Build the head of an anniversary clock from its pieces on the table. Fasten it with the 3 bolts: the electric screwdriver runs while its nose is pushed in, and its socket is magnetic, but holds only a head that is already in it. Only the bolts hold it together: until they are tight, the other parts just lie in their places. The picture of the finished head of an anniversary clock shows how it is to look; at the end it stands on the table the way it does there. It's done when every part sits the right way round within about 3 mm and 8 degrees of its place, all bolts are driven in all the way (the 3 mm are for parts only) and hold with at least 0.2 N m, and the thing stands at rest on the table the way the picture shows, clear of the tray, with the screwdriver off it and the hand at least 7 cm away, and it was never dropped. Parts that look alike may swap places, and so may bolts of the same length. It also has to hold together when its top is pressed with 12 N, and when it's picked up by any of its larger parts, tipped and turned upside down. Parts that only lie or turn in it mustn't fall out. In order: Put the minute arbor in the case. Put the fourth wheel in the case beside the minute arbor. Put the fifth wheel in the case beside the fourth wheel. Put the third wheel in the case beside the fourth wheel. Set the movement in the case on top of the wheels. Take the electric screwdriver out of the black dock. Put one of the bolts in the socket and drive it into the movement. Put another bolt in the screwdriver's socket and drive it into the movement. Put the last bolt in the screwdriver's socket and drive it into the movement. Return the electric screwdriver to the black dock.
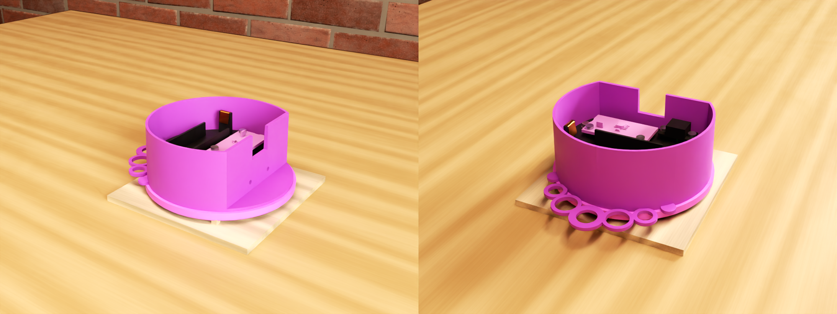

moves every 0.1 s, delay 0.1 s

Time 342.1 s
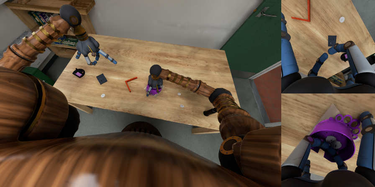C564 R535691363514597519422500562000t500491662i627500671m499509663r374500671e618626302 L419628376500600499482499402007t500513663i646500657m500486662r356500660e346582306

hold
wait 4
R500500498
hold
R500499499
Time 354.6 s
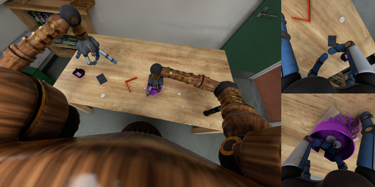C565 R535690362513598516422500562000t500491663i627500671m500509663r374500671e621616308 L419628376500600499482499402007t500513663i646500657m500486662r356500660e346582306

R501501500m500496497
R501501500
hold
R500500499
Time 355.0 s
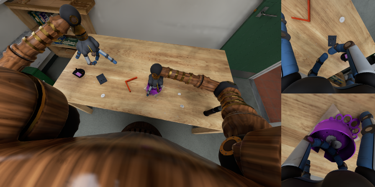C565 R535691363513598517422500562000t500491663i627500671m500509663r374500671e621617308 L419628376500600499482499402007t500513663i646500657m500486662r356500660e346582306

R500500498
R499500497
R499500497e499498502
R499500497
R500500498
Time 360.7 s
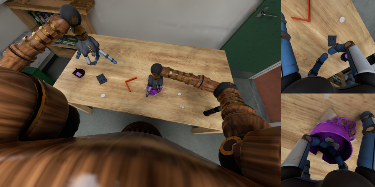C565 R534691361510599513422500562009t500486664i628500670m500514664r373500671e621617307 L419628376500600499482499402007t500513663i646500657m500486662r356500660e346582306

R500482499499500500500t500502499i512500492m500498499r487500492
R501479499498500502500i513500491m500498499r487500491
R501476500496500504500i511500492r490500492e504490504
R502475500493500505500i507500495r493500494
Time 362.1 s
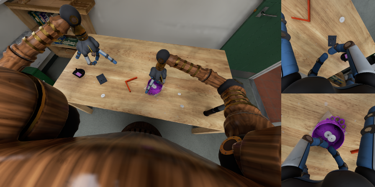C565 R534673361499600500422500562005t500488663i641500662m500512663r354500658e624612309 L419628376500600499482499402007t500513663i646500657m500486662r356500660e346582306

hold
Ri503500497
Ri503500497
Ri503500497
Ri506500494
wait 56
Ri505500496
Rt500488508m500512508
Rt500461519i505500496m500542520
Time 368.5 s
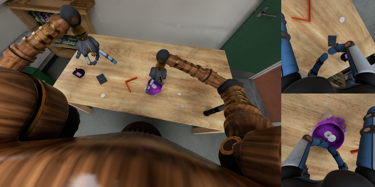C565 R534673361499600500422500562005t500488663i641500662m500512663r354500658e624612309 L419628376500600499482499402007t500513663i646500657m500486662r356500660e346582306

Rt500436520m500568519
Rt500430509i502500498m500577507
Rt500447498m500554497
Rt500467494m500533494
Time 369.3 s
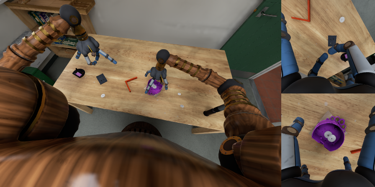C565 R534673361499600500422500562196t500391679i646500658m500609679r354500658e624612309 L419628376500600499482499402007t500513663i646500657m500486662r356500660e346582306

hold
hold
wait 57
Rt500502500m500498500
R503499497500502500500t500507500m500493500
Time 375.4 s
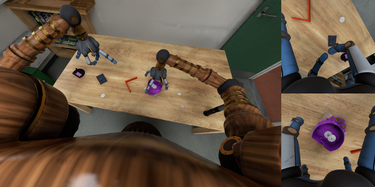C565 R534673361499600500422500562196t500391679i646500658m500609679r354500658e624612309 L419628376500600499482499402007t500513663i646500657m500486662r356500660e346582306

R506498495500505500500t500512500m500488500
R510498491499510500500t500511500m500488500
R515497487499516500500t500508500m500489500e510506487
R521496483499521501500t500505500m500489500e519495486
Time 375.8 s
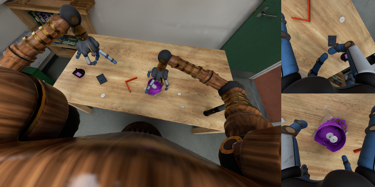C565 R537673358499600499429500571173t500403679i646500658m500596679r354500658e625613307 L419628376500600499482499402007t500513663i646500657m500486662r356500660e346582306

R526495480498525500500t500505500m500489500e524492483
R529494478498528500500t500506499m500489500e527487482
R529494476497530500500t500507499m500489500e526491477
R531494476497531500500t500508500m500488500e525494475
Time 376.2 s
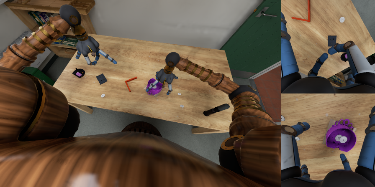C565 R549671348498600497468502595149t500412679i646500658m500581679r354500658e638610296 L419628376500600499482499402007t500513663i646500657m500486662r356500660e346582306

R530495475497530500500t500508500m500488500e526490475
R531495476497530499500t500508500m500488500e523493473
R531494476496530499500t500508500m500488500e523486474
R531495476496530499500t500508500m500488500e522487473
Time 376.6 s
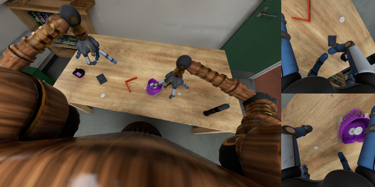C564 R562668338497600494514506599124t500423679i646500658m500566679r354500658e649606283 L419628376500600499482499402007t500513663i646500657m500486662r356500660e345582306

R531494476496530498500t500508500m500488500
R531494476496530498500t500510500m500488500e520487470
R530494476497530498500t500512500m500488500e521481470
R530495476497530498500t500512500m500487500
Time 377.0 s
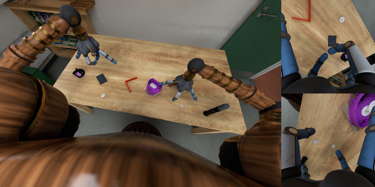C564 R575666328496600491557509581097t500435679i646500658m500551679r354500658e658601269 L419628376500600499482499402007t500513663i646500657m500486662r356500660e345582306

R530496475496530498500t500512500m500487500e512501463
R530495476496529497500t500512500m500487500e515484469
R529495478496528497500t500512500m500487500e515479472
R525495481497524497500t500512500m500487500 L500499499
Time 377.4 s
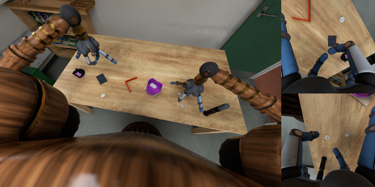C564 R588664318495599488587510547065t500451679i646500658m500536679r354500658e665597253 L419628376500600499482499402007t500513663i646500657m500486662r356500660e345582307

R519497484497519498500t500512500m500487500
R514497489498513498500t500512500m500488499
R509498492498508499500t500512500m500493499
R504499496499504499500t500513500m500495499
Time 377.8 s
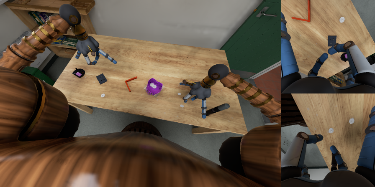C564 R594663313494599486596509527035t500467679i646500658m500522679r354500658e666596244 L419627376500600499482499402007t500513663i646500657m500486662r356500660e345582307

Rt500513500m500498500
Rt500502499m500496499
R500499499500500500500t500506496i496500504m500488494r503500502
Rt500511493i493500506m500480489r507500506
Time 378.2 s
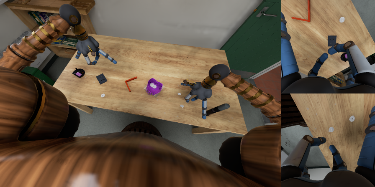C564 R594663313495599486596509525020t500477678i645500658m500516677r355500659e666596244 L419627376500600499482499402007t500513663i646500657m500486662r356500660e345582307

Rt500513493i492500506m500481488r508500506
Rt500509495i492500506m500487492r508500506
Rt500504498i492500506m500495497r508500506
Rt500502499i492500505m500497499r508500505
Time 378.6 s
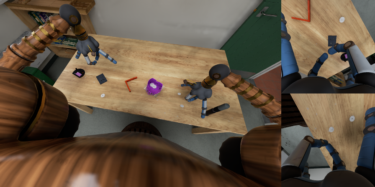C564 R594662313495599486596509525000t500486673i635500666m500502669r365500666e666596244 L419627376500600499482499402007t500513663i646500657m500486662r356500660e345582307

Rt500501499i492500505m500499499r508500505
Rt500495505i511500491m500518510r487500490
Rt500496505i517500488r484500488
hold
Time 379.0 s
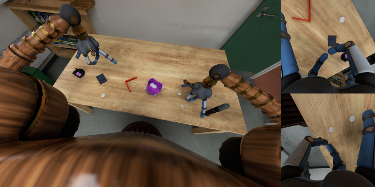C564 R594663313495599486596509525012t500482677i640500662m500514677r359500662e666596244 L419627376500600499482499402007t500513663i646500657m500486662r356500660e345582307

hold
Rt500499500m500502500
Rt500499501
hold
hold
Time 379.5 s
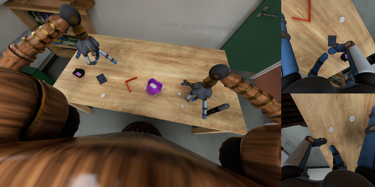C564 R594663313495599486596509525020t500480679i646500658m500520679r354500658e666596244 L419627376500600499482499402007t500513663i646500657m500486662r356500660e345582307

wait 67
R500501499
R500511499
R500524499e496508499
R500534499
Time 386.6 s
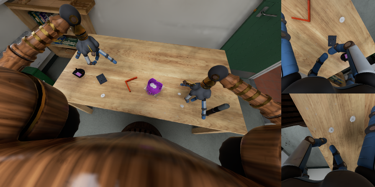C564 R594666313495599486596509526020t500480679i646500658m500520679r354500658e666597244 L419627376500600499482499402007t500513663i646500657m500486662r356500660e345582307

R499538499
R498536499
R498530499501501500500
R499518500
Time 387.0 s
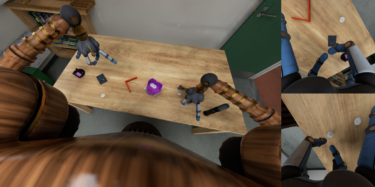C564 R594684313495599486596509525020t500480679i646500658m500520679r354500658e662606242 L419628376500600499482499402007t500513663i646500657m500486662r356500660e345582307

hold
hold
hold
hold
hold
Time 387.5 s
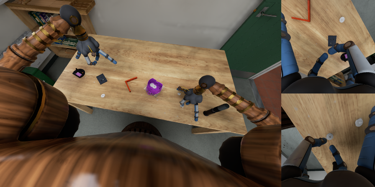C564 R594685313495599486597509525020t500480679i646500658m500520679r354500658e662607241 L419628376500600499482499402007t500513663i646500657m500486662r356500660e345582307

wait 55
R500500499
R500502499500502500500
R500506499500504500500
R501510499500507500500e498505498
R501513499500509500500
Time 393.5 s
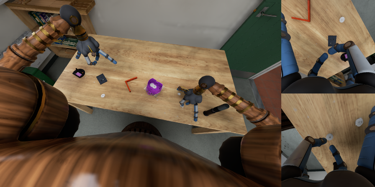C564 R593687313494599486597509521020t500480679i646500658m500520679r354500658e661609240 L419628376500600499482499402007t500513663i646500657m500486662r356500660e345582307

R500514499500509500500
R499514499500509500500
R499512499500507500500
R500509499501505500500
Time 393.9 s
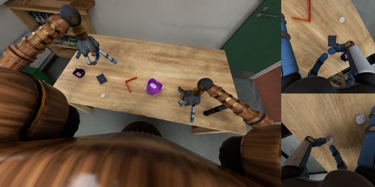C564 R593693313492599487599509507020t500480679i646500658m500520679r354500658e659613238 L419628376500600499482499402007t500513663i646500657m500486662r356500660e345582307

R500506499
R500504499
R500502499
R500501499
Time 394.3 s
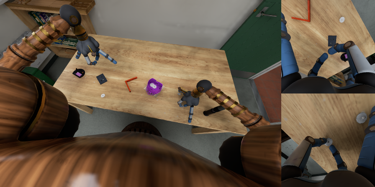C564 R593696313492599488600509504020t500480679i646500658m500520679r354500658e658614237 L419628376500600499482499402007t500513663i646500657m500486662r356500660e345582307

hold
hold
hold
hold
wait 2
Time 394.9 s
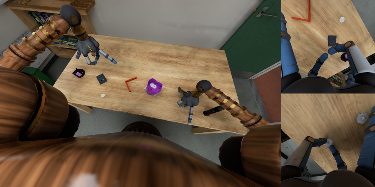C564 R593696313492599488600509504020t500480679i646500658m500520679r354500658e658614237 L419628376500600499482499402007t500513663i646500657m500486662r356500660e345582307

hold
Rt500504499m500497500
Rt500506499m500496500
Rm500495500
Rt500502500m500495500
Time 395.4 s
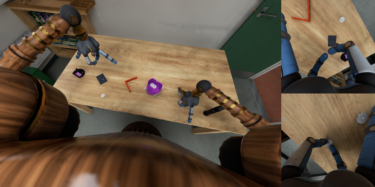C564 R593696313492599488600509504014t500484679i646500658m500518679r354500658e658614237 L419628376500600499482499402007t500513663i646500657m500486662r356500660e345582307

Rt500502498i499500501m500496497r501500501
Rt500504498i494500505m500494496r506500505
Ri493500506r508500506
Rt500504498i492500506r508500506
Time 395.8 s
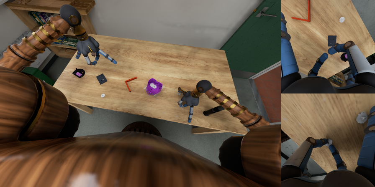C564 R593696313492599488600509504014t500484679i641500662m500517679r359500662e658614237 L419628376500600499482499402007t500513663i646500657m500486662r356500660e345582307

Ri492500506r508500506
Ri492500506
Ri492500505r506500504
Rr507500504
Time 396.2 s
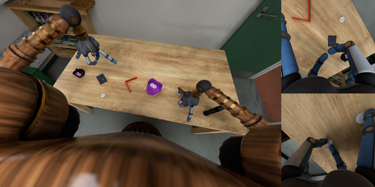C564 R593696313492599488600509504014t500484679i633500668m500517679r367500668e658614237 L419628376500600499482499402007t500513663i646500657m500486662r356500660e345582307

Rr506500504
Ri496500502
R500498499
R500496499
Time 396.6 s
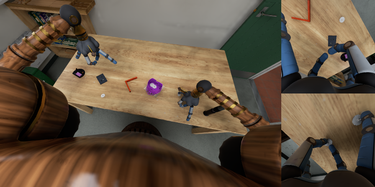C564 R593696313492599488600509504014t500484679i627500671m500517679r373500671e658614237 L419628376500600499482499402007t500513663i646500657m500486662r356500660e345582307

R501492499
R501488499
R500483499
R500480499
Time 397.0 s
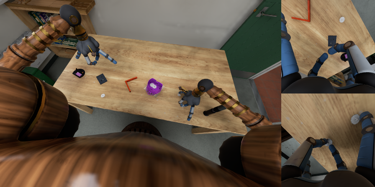C564 R593691313492599488600509504014t500484679i626500671m500517679r373500671e659613237 L419628376500600499482499402007t500513663i646500657m500486662r356500660e345582307

R500481499
R500485499e504493505
R500492500
R500498499
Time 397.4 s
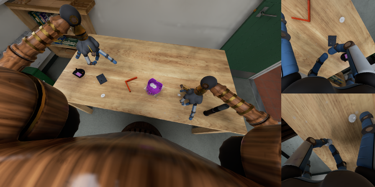C564 R594685313492599488600509504014t500484679i626500671m500517679r373500671e661610238 L419628376500600499482499402007t500513663i646500657m500486662r356500660e345582307

hold
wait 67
R500499499
R500497499500499500500
R500494499500498500500
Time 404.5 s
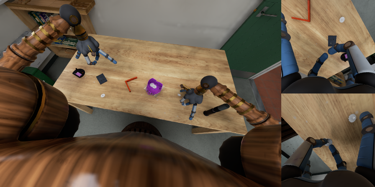C564 R593685313492599488600509504014t500484679i626500671m500517679r373500671e661610237 L419628376500600499482499402007t500513663i646500657m500486662r356500660e345582307

R499490500500493500500
R497485502501488501500
R495480503502482502500
R494476504502477502500
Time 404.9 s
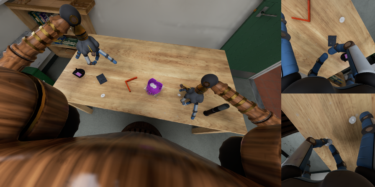C564 R592679314492599488598510518014t500484679i626500671m500517679r373500671e662605241 L419628376500600499482499402007t500513663i646500657m500486662r356500660e345582307

R493474505503473502500e508476521
R491473505503470502500
R490474505502469502500
R489477507502468502500
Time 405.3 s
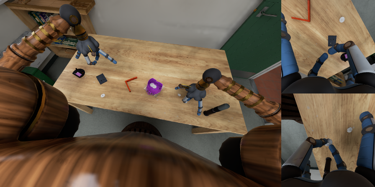C564 R590669316494599489585510552014t500484679i626500671m500517679r373500671e665597248 L419627376500600499482499402007t500513663i646500657m500486662r356500660e345582307

R487482509502468502500
R484486511502469502500e498483530
R481491513502469502500
R479495514502469502500
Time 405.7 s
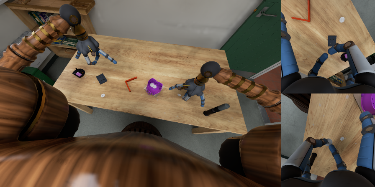C564 R583661321497600491545510589014t500484679i626500671m500517679r373500671e665588263 L419628376500600499482499402007t500513663i646500657m500486662r356500660e345582307

R477498515501469502500
R477498516501469502500e488491538
R476499516502469502500
R476500516502469501500
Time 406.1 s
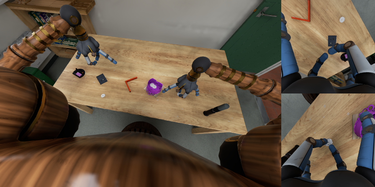C564 R574660327498600491504509599014t500484679i626500671m500517679r373500671e661585275 L419628376500600499482499402007t500513663i646500657m500486662r356500660e345582307

R477499516501468501500
R476498517501468501500e482490535
R476499517501469501500
R476500516501469501500
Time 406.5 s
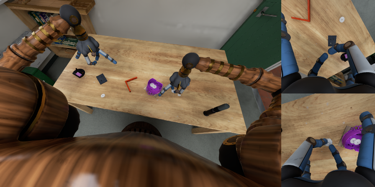C564 R563661336501600492452507587014t500484679i626500671m500517679r373500671e652581294 L419628376500600499482499402007t500513663i646500657m500486662r356500660e345582306

R477500516501469501500
R477499516501468501500e479490530
R477500516500468501500
R477501515500469501500
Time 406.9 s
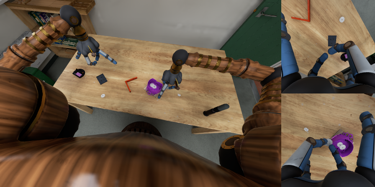C564 R552660343504600494416506554014t500484679i626500671m500517679r373500671e643577307 L419628376500600499482499402007t500513663i646500657m500486662r356500660e345582306

R479504515500469501500
R481508514500468500500e478495522
R483512512500469500500
R485515510500470500500
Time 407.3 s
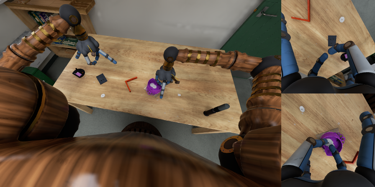C565 R543663350506600495401506509014t500484679i626500671m500517679r373500671e633576317 L419628376500600499482499402007t500513663i646500657m500486662r356500660e346582306

R488515508500474500500
R491514506500479500500
R494510504500485501500
R496506502500491501500e494499505
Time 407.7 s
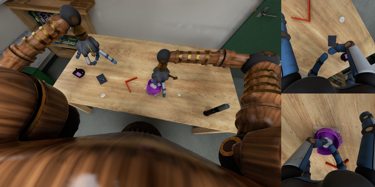C565 R538670354508600496404506473014t500484679i626500671m500517679r373500671e628577321 L419628375500600499482499402007t500513663i646500657m500486662r356500660e346582306

R499503500501496500500
hold
R500499498
hold
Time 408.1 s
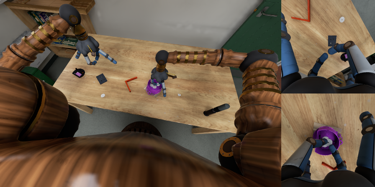C565 R537671354508600497406506467014t500484679i626500671m500517679r373500671e627576322 L419627375500600499482499402007t500513663i646500657m500486662r356500660e346582306

hold
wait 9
R501499499500499500500
hold
hold
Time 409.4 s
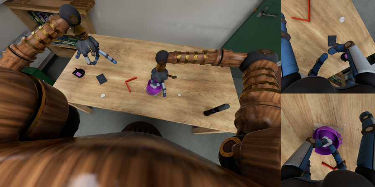C565 R537671354508600497406506467014t500484679i626500671m500517679r373500671e627576322 L419627375500600499482499402007t500513663i646500657m500486662r356500660e346582306

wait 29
R501502499
R501505499
R500510498
R500515498
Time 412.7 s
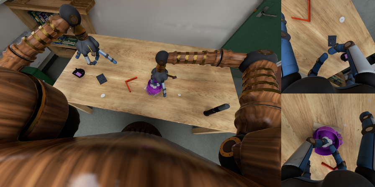C565 R537672354508600497406506467014t500484679i626500671m500517679r373500671e627577322 L419627375500600499482499402007t500513663i646500657m500486662r356500660e346582306

R501519499
R502521499
R501519498
R501516499
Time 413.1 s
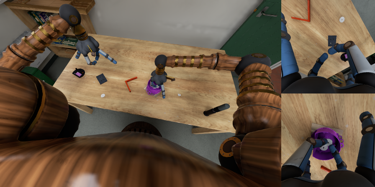C565 R537681354508600497406506467014t500484679i626500671m500517679r373500671e626583321 L419627375500600499482499402007t500513663i646500657m500486662r356500660e346582306

R502514499
R502512499
R501508499
R501505499e497500501
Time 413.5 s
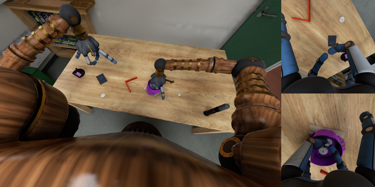C565 R538687354508600497406506467014t500484679i626500671m500517679r373500671e625586321 L419627375500600499482499402007t500513663i646500657m500486662r356500660e346582306

hold
hold
hold
hold
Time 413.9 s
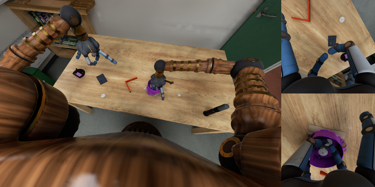C565 R538689354508600497406506467014t500484679i626500671m500517679r373500671e625586321 L419628375500600499482499402007t500513663i646500657m500486662r356500660e346582306

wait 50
R500500499
R500501499
R501502499
R501503499
